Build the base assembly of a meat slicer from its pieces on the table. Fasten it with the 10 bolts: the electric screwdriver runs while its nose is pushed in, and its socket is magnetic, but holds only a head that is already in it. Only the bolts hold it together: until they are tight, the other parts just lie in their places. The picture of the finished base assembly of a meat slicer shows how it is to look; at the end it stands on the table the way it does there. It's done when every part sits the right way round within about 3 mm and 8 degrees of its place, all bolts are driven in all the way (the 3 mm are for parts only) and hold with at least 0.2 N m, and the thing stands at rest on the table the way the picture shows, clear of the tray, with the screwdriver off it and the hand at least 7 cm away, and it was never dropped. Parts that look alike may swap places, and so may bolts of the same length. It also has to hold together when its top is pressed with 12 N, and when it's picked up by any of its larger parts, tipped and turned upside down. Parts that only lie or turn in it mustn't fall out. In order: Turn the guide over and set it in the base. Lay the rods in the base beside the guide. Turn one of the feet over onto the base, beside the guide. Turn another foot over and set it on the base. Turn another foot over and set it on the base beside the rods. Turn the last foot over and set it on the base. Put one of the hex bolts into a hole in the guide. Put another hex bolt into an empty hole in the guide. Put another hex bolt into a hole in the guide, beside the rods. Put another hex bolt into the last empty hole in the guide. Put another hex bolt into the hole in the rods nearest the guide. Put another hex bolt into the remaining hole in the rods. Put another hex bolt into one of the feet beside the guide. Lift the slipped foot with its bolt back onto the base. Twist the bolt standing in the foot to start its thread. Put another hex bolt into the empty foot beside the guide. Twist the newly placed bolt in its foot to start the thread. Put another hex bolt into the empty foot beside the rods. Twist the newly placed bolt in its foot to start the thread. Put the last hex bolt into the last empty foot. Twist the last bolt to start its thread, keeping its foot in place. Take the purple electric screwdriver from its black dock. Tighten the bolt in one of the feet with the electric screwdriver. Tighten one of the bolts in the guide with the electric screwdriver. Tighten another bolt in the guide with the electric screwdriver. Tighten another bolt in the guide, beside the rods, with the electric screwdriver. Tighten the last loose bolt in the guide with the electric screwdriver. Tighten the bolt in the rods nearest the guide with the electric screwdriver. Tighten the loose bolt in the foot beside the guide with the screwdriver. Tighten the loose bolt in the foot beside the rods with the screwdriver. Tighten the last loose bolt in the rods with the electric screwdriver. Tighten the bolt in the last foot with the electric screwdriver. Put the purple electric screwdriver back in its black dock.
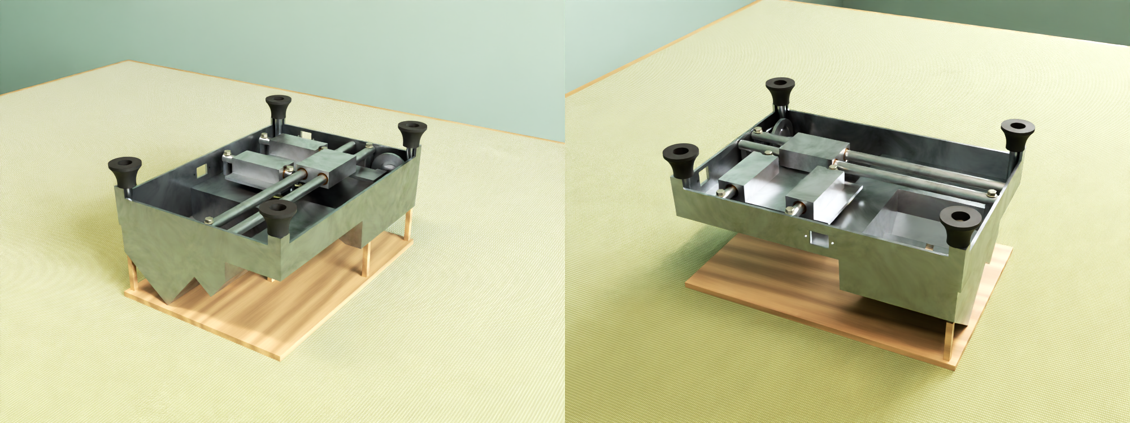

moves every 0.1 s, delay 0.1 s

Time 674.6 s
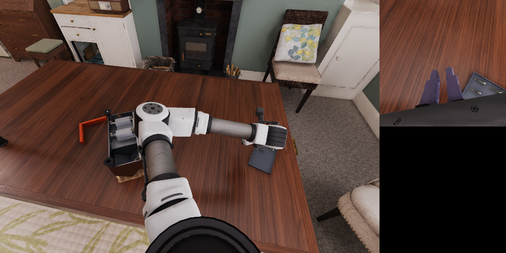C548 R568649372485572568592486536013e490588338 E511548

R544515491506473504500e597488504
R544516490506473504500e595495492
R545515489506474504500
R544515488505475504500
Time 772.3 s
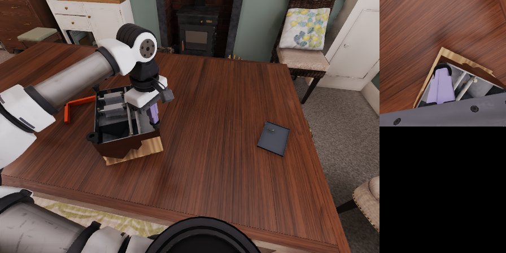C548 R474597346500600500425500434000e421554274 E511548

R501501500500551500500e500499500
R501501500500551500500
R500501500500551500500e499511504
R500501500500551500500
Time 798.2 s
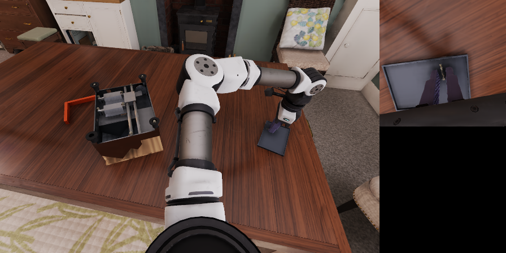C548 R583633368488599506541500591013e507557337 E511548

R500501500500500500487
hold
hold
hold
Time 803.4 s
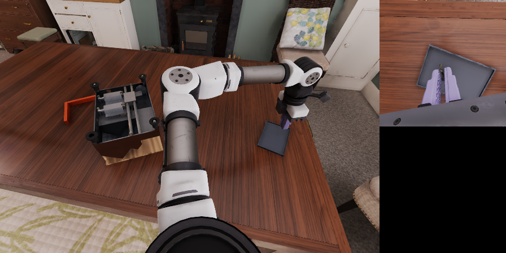C548 R591624364513599499494500400008e496565338 E511548

R502498498500533500500
R501498499500528500500
R501499498500519500500
R501500499500511500500
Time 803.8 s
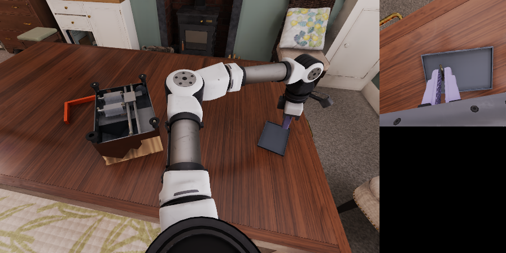C548 R592623363512599494455500411008e498566339 E511548

hold
hold
hold
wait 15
R500502500
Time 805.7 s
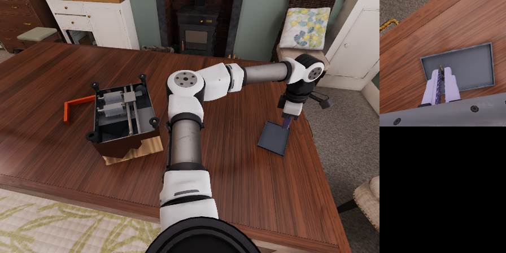C548 R592623363511599493451500413008e499567339 E511548

R500504500
R500508500
R499512500
R499514500
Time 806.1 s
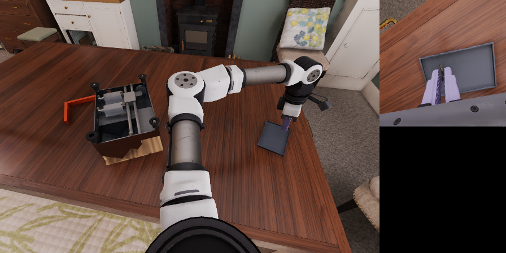C548 R592627363511599493451499413008e499568339 E511548

R499514501
R499512501
R499510501
R500507500500501500500
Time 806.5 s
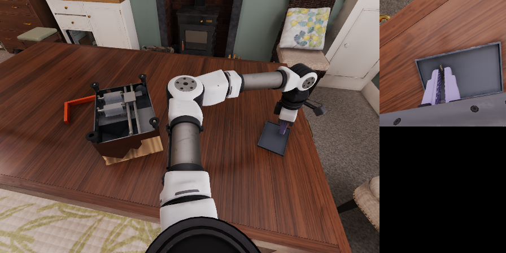C548 R591632364511599493451499413008e498571339 E511548

R500504500
R500502500
R500501500500500500515
R500501500500500500506
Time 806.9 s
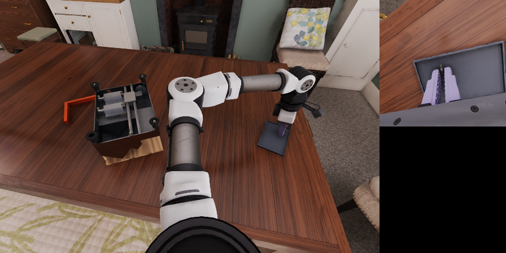C548 R591633364511599493451499413008e498571339 E511548

hold
hold
hold
hold
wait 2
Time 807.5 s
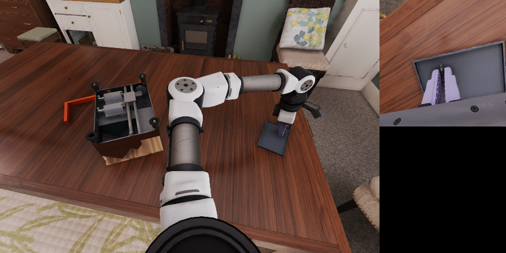C548 R591633364511599493451499413014e498572339 E511548

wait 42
R500499500
R501497500
R501493500
R500489500
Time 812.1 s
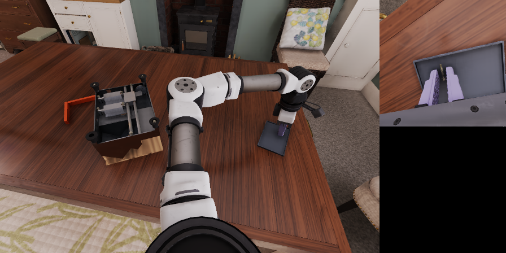C548 R591632364511599493451499413014e498571339 E511548

R500487500
R499489499
R499493499
hold
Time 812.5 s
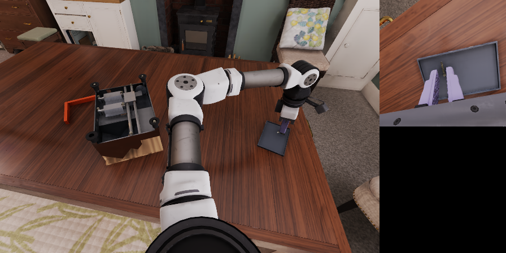C548 R591628363511599493451499413014e498569339 E511548

R500499500
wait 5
B499500500
B490500500
B476500501
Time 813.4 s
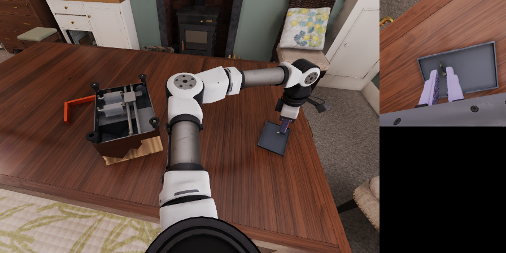C548 R591627363511599493451499413014e498568338 E511548

R500498499 B462499502
B456499502
B461499502
B476500501
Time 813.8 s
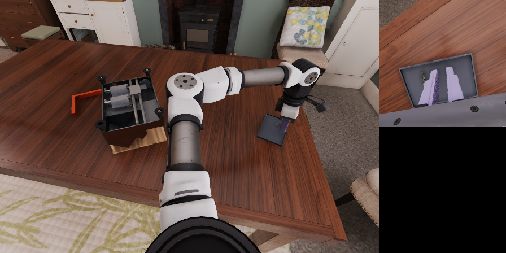C548 R591627364511599493451499413014e498569337 E511548

hold
hold
hold
hold
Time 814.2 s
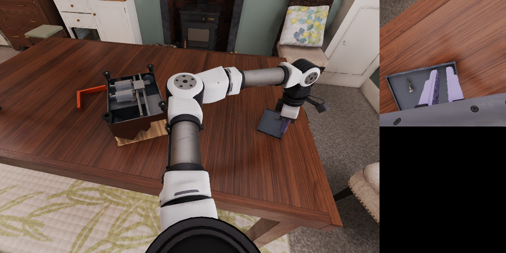C548 R591627363511599493451499413014e498568339 E511548

hold
hold
hold
hold
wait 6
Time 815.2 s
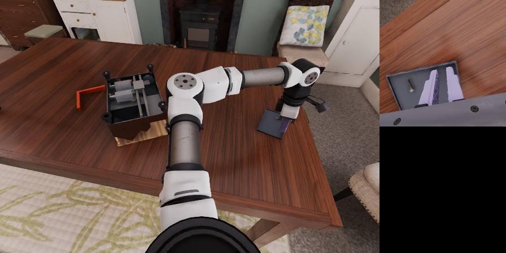C548 R591627363511599493451499413014e498568339 E511548

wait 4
R500500500500500500503
R499500503498500497500
R498499508496500493500
R497497517492500486500
R496496525488500479496
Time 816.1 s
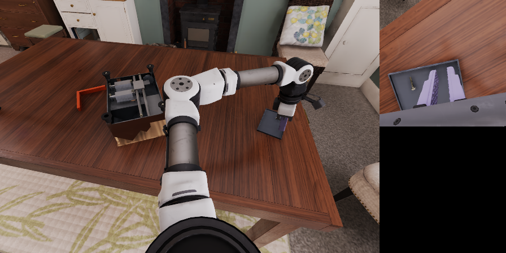C548 R591627367522597487450499413017e494573339 E511548

R495497532485500473500
R494499535484500471500
R493502534484500472500
R494503530485500474500
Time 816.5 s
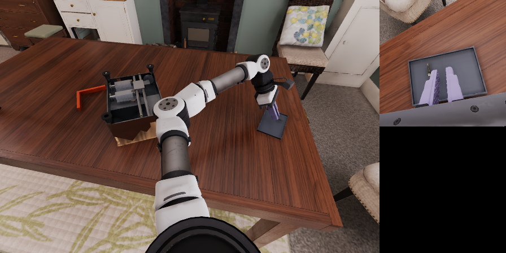C548 R588626381557575467450499413013e490590337 E511548

R495502521489500481500
R497502513494500488500
R499500506497500495500
R500500502499500499500
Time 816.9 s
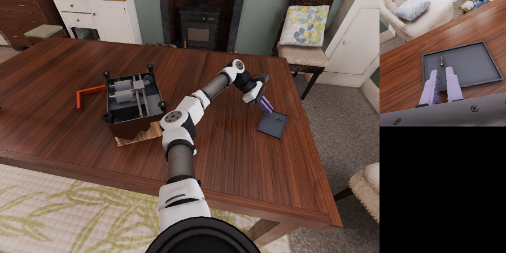C548 R586627388570558459450500413013e494597337 E511548

hold
hold
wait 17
R501501499
R503502498
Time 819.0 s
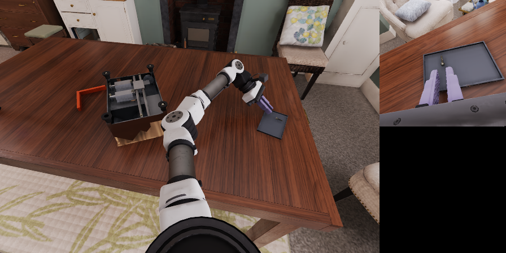C548 R586627388570558459450500413013e494597337 E511548

R507503496
R511505494
R513507492500499500500
R513507491
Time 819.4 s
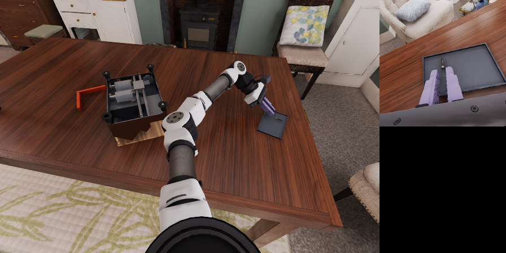C548 R590628386570558459450500413013e495598336 E511548

R511506493
R508505496
R505505498
R503504499
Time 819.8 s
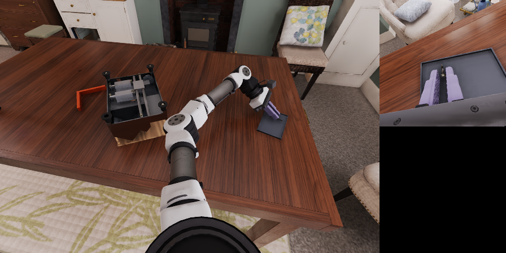C548 R594631383571558460451500413013e496600336 E511548

R502503499
R502502499
hold
hold
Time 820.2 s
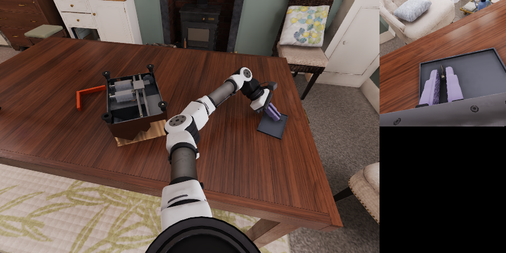C548 R595632383571558460451500413013e496600336 E511548

R500500500500500500487
hold
hold
hold
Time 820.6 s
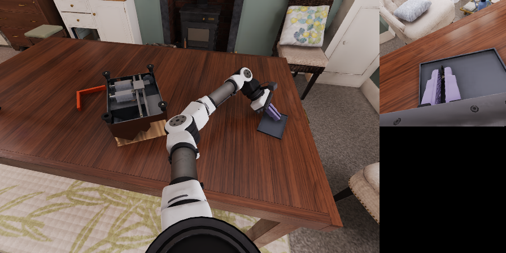C548 R595632383571558460451500413008e496600336 E511548

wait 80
R500499500
R500497500
R498494500500499500500
R494488500501495501500
R487482499501489502500
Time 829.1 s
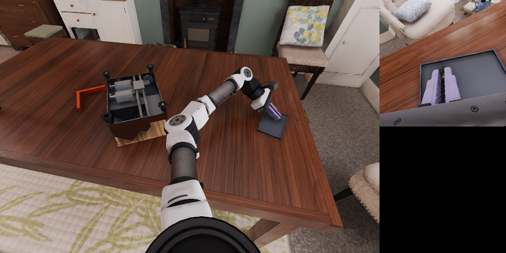C548 R594630383571558461452499412008e493600336 E511548

R476478498501481504500
R466478498502474506500
R460478497502470507500
R458479495500468507500
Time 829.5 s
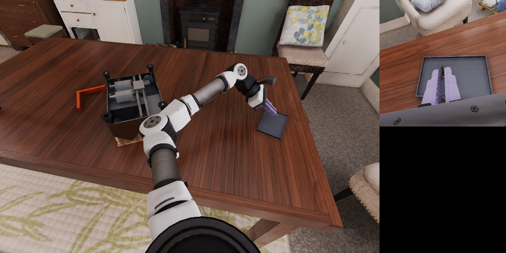C548 R583621382575565486482500402008e468595330 E511548

R456479494499467507500
R455480494498467507500
R454478495497467507500
R453477496496467507500
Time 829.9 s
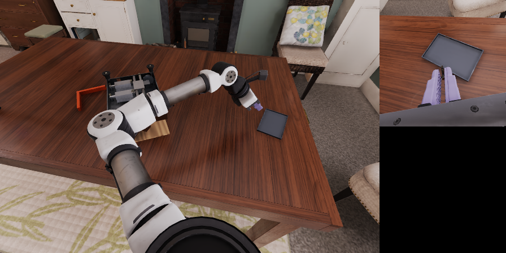C548 R561611380564573524536499407008e447576318 E511548

R452477496496466507500
R453478495495466507500
R453479494494466506500
R454479494493466505500
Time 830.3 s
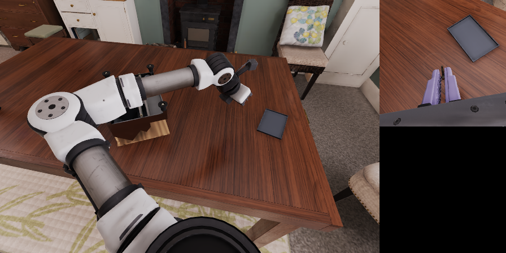C548 R543602378542580543572500431008e439555307 E511548

R454479493492466504500e496469481
R454478492492466503500e495484486
R453479491492466503500e495491488
R453482490492466502500e495497491
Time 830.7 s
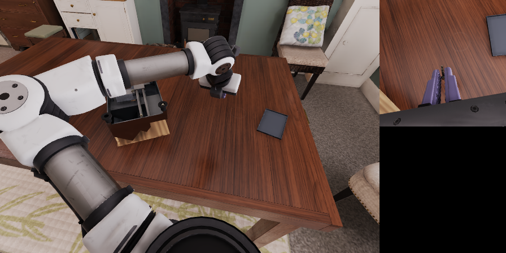C548 R523593374515586549596499474008e437546300 E511548

R453486490491466501500e494499492
R453491489491466499500e493505494
R454496488491466498500
R455499488492466497500e493498488
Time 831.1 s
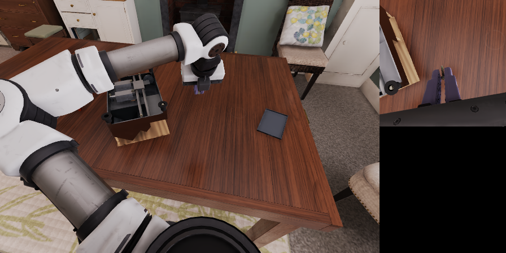C548 R503588370492591540597498523008e433547295 E511548

R455500487492466497500
R456501487492467496500
R457501487493467495500
R458501487494466494500
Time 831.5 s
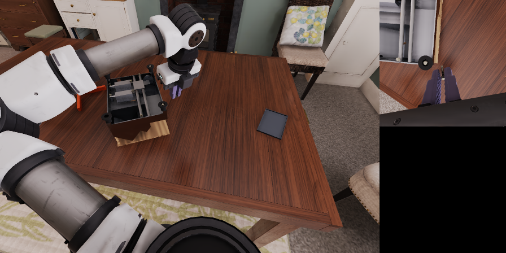C548 R484588364482596523574498567008e430545288 E511548

R458500487495466494500
R458500488496467494500
R458500488497467493500
R459500488498467492500e492497474
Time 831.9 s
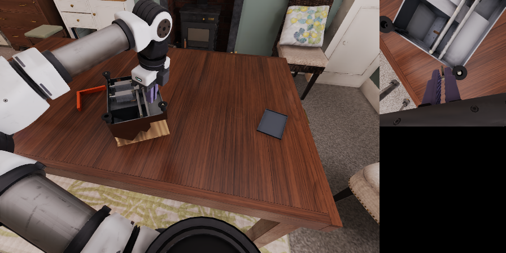C548 R466588358484598507533499595008e426545279 E511548

R459499489499467492500
R460499490500467493500
R460500491501467493500
R463501492502469494500
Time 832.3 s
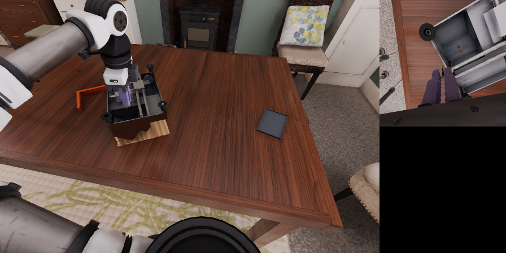C548 R449588353494600501483498599008e423544268 E511548

R470504493502475495500
R478507495502482496500
R487508498501490498500
R494506499
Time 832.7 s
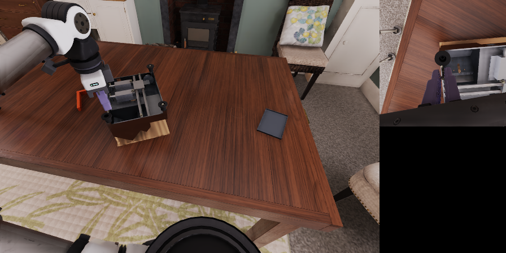C548 R437590351501600502451498587008e421547262 E511548

hold
R500500500500500500500
hold
hold
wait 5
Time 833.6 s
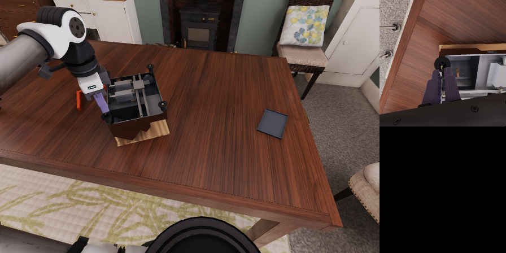C548 R436591351501600502450498587008e421547262 E511548

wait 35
R500501500
R499503500
R499504500
R499505500
R499506500
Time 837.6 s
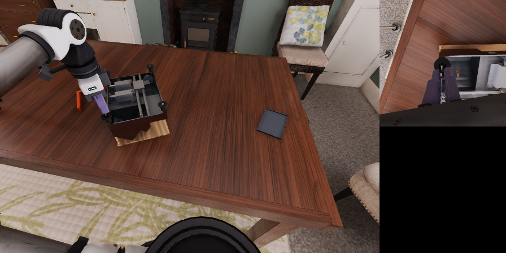C548 R436592351501600502450498587008e420547262 E511548

R499506500
R499505500
R499503500500500499500
R500502500501500499500
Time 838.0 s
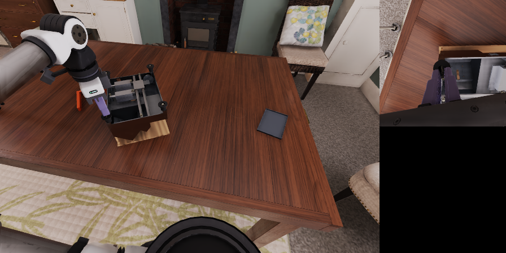C548 R436595351501600502450499587008e420549262 E511548

R500501500501500498500
R500500500501500498500
R500500500502500497500
R500500500502500497500
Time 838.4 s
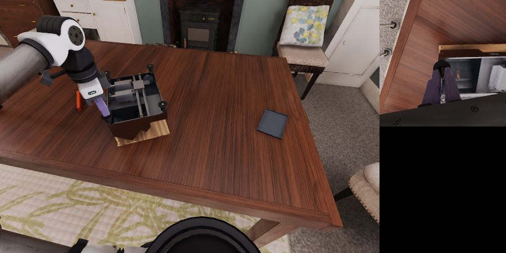C548 R436595351504600504450498587008e419550261 E511548

R500500500502500496500
R499500500503500495500
R499500500503500494500
R499500499505500492500
